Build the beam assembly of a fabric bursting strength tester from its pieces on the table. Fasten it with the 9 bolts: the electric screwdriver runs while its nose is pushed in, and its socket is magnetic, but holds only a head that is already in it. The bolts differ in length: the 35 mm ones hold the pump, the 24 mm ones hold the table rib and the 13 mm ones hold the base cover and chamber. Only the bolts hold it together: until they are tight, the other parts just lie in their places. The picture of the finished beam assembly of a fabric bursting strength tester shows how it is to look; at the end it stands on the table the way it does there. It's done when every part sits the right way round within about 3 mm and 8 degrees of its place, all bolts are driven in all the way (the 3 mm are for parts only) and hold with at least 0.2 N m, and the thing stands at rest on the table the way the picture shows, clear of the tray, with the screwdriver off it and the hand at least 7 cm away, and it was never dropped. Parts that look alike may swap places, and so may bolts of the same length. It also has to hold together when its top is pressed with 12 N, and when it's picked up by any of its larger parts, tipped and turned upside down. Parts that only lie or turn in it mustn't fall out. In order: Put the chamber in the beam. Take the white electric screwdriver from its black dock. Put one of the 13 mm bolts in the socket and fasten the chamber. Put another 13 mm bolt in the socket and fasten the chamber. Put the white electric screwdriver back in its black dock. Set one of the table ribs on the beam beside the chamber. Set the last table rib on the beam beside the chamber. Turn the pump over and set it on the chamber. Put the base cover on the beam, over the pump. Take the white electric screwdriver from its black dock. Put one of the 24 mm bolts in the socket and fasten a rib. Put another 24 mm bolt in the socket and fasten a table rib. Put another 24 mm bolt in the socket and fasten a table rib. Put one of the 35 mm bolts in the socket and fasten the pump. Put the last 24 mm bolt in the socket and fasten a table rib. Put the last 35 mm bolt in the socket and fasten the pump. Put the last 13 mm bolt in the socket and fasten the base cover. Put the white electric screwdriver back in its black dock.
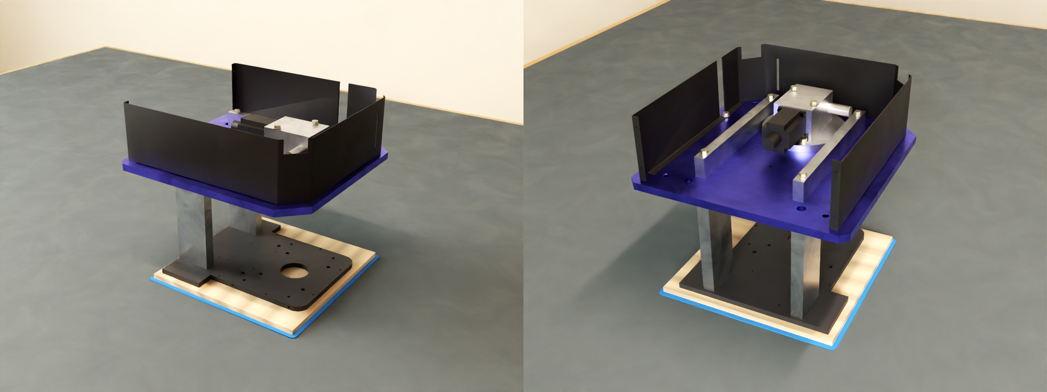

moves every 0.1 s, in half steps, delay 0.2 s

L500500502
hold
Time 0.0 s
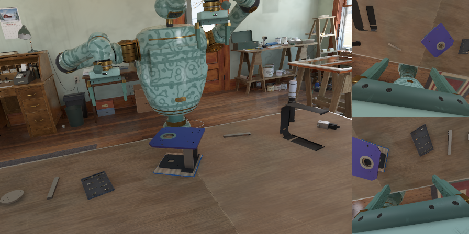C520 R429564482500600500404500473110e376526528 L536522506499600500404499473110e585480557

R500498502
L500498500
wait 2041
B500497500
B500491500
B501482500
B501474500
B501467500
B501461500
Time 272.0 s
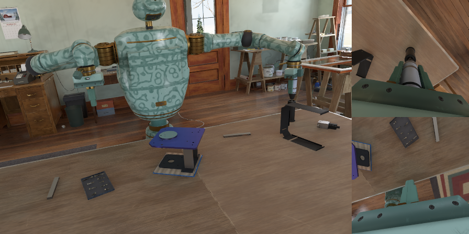C520 R408569494500600500401500485000e344526525 L645592567500600499569500572036e600524622

L500448500
L500448502
L498448500
L496448500
L492444496500494500500
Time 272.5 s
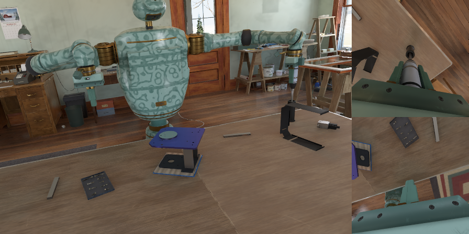C520 R408569494500600500401500485000e344526525 L645578567500600499569500572036e599523623

L484440488500484500500
L468440474500474500500
L452444462500464500500
L436450452500456502500
L426456444500452502500
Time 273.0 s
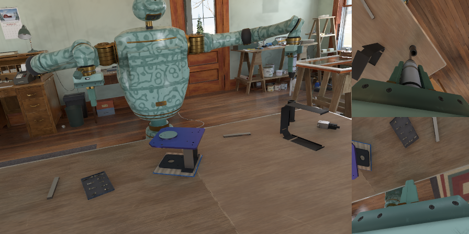C520 R408569494500600500401500485000e344526525 L638563562501600499554500584036e600522622

L420462438500450500500
L416468436500450500500
L414472438500452502500
L410476440500450502500e506492452
L410478438500450502500
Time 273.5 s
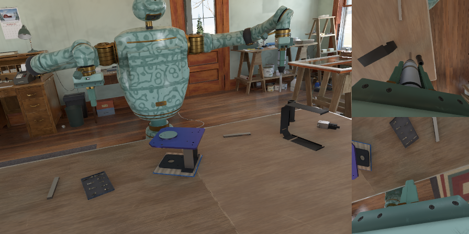C520 R408569494500600500401500485000e344526525 L614553544501600500507500600036e602522613

L412478436500450502500
L414484436500450502500e500484436
Re498506500 L416486436500450500500
L418486436500452500500e492476432
L418486434498452500500
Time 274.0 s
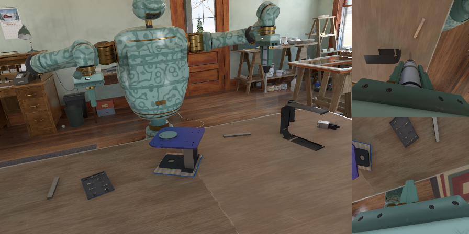C520 R408569494500600500401500485000e344525525 L591549527500600501460500592036e602518596

L422486440498454500500
L430492452500460502500
L450494464500470502500
L468494478498480500500
L482494490498490500500
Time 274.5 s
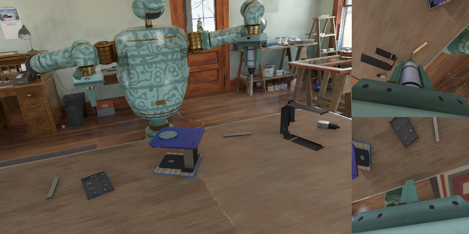C520 R408569494500600501401500485000e344525525 L574547513500600501432499573036e597512579

hold
hold
L500498500
hold
hold
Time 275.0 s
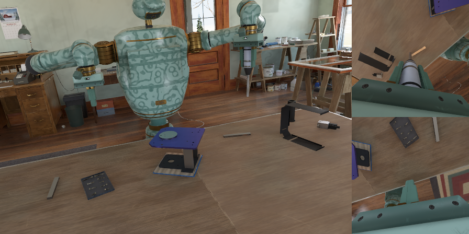C520 R408569494500600500401500485000e344525525 L572547512500600500428500570036e597511577

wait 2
B500497500
B500489500
B500477500
B500465500
B501457500
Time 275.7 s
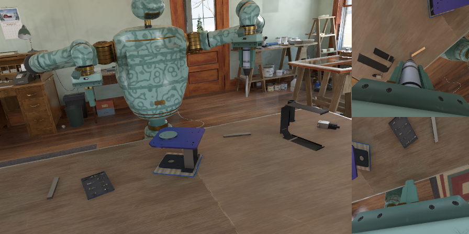C520 R404569493500600500401500485000e339525523 L568547511499600500428499570036e592511576

B501453500
B500454500
B500458500
B501468500
B501479500
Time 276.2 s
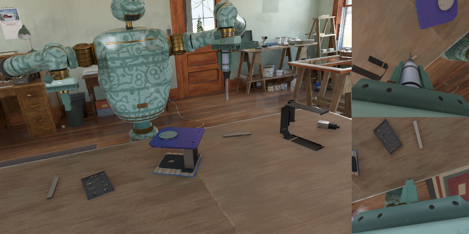C520 R380569486500600500401500485000e316525517 L543546503500600500428500570036e569511569

B500491500
hold
hold
hold
hold
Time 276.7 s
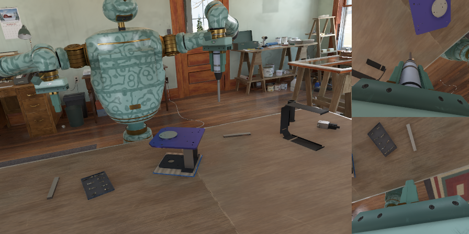C520 R375569484500600500401500485000e311525515 L539547502500600500428500570036e563511567

hold
hold
hold
hold
hold
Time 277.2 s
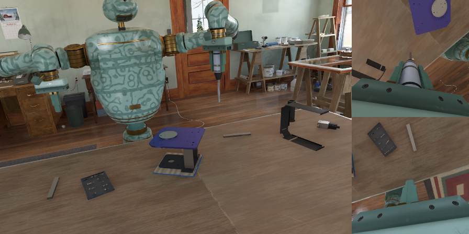C520 R375569484500600500401500485000e311525515 L539547502500600500428500570036e564511567

hold
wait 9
R504504496500504500500
R512512490500510500500
R526526478500520500500
R538538466500530500514
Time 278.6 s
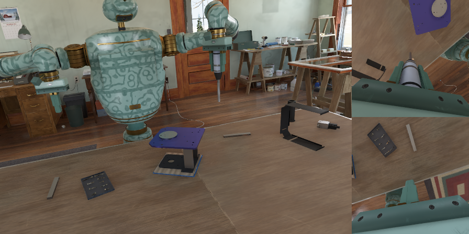C520 R376570483500600501401500489000e312525514 L538547502500600500428500570036e564511567

R548550458500538500508
R554556450498544500500
R560562448498548500504
R562566450498548498507
R562568452498548498500
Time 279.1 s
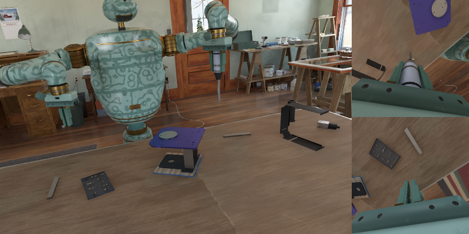C520 R391586470500600501405499530013e325532501 L538547502500600500428500570036e564511567

R558572452498550500500
R554572452496550500500
R552576454496548498500
R548578456498548498500
R546580460498548498504
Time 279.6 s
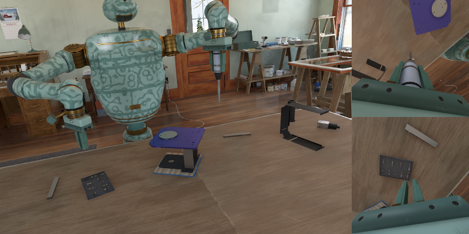C520 R406607457500600501428499569013e343543492 L539547502500600500428500570036e564511567

R538578468498542498500
R526572474496534500497
R516558484496524500500
R508540492498514498500
R502524498498508498500
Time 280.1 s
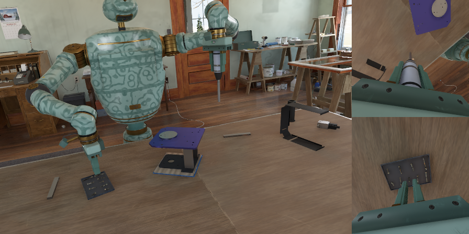C520 R414625450500600501453499588014e358553491 L539547502500600500428500570036e564511567

R500512500
hold
hold
hold
R498500502
hold
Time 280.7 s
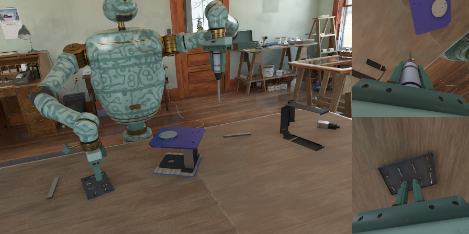C520 R414628449501600500456500590014e359555491 L539547502500600500428500570036e564511567

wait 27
R500500500500500500496
R498506502
R498514502500502500500
R498516502
R498514502
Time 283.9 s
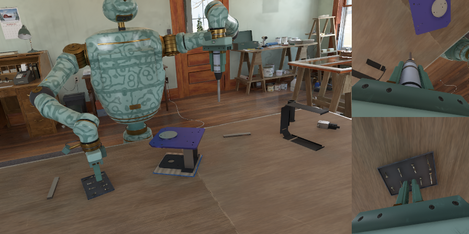C520 R414630449501600500456500590010e359555492 L539547502500600500428500570036e564511567

R500512500
R500510500
R500508502
R498504502
R498504502
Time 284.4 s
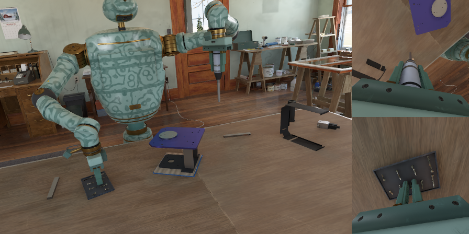C520 R414633449501600500457500590010e360557492 L539547502500600500428500570036e564511567

hold
R498504502500502500497
hold
R500504502500500500500
hold
hold
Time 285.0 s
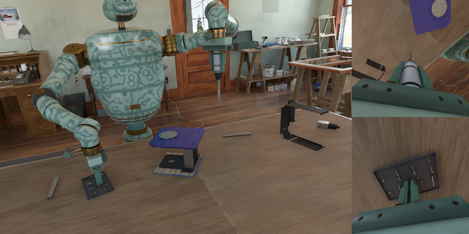C520 R414633450501600499457501590004e360557492 L539547502500600500428500570036e564511567

R504504504
R506504504
hold
R506504504500500500495
R504504504
hold
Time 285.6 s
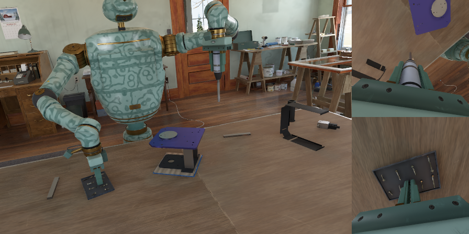C520 R414633450500600499457501590004e360557492 L538547502500600500428500570036e564511567

hold
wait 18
L498496500
R500498502 L492494496500504500500
R500492502 L482490490500510500500
R502476502500502496500 L464484482500520500500
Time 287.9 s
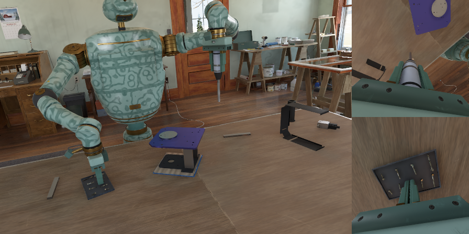C520 R415633450500600499457501590002e360557492 L538546502500600500429500570036e563511567

R506462502500502490500 L448478474500530500500
R518450506502504482500 L434476468500536500500
R536442510504510472500 L426476462498542500500
R556436514504512460500 L424478460498544500500
R574432520504514450500 L424480458500544500500
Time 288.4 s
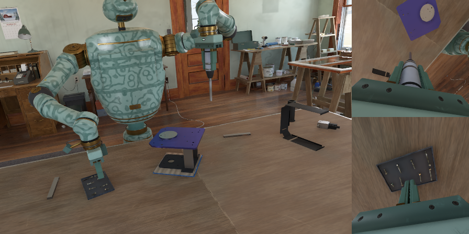C520 R418624451510599500460504592002e355554492 L525542495500600501449499586036e557508555

R584436526506516446500 L422480456500546500500
R588444526508516444500 L422480454498546500500
R592450526510514444500 L422484454498544500500
R596452526510514444500 L422488456498544500500
R598454528512512444500 L424496456498544500500
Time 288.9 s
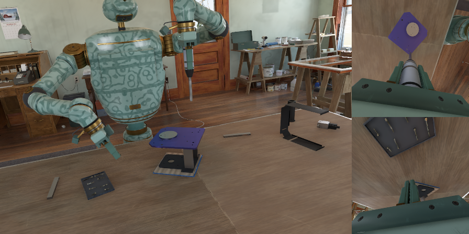C520 R442607457559581501480514597002e350558496 L502537481500600500494500600036e542505537

R598454530514510444500 L428502456498544500500
R596454528514510444500 L436514462500540500500
R594456526514510444500 L446526470500536500500e452522468
R586462524514508448500e554562538 L464528478498526502500e472516482
R572468520512506456500 L480526488498518500500
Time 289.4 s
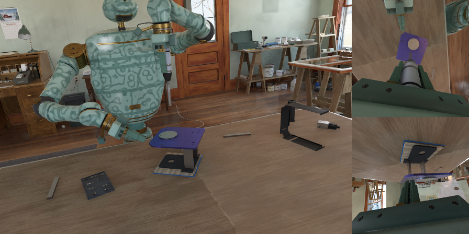C520 R469594465591541501495507600002e358572502 L483540471500600501533499594036e525509524

R552476516508504468500 L492514496
R532488514506502480500 L498508500
R514494506504502490500 L500500500
hold
hold
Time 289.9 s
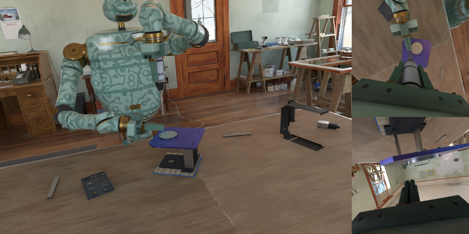C520 R481589468599516501500500600002e368581509 L480544468500600500541500591036e523511523

R500498502
hold
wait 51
L500498502
L500502502
L500510500
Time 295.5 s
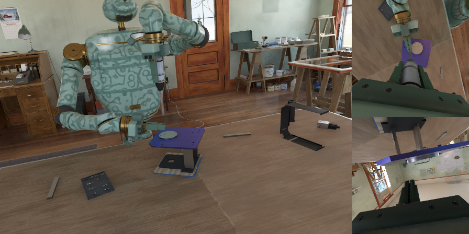C520 R481589468599516500500500600002e368581509 L481544469500600500541500591036e523511523

L500518500
L500524500
L500524500
L500518502
L500512502
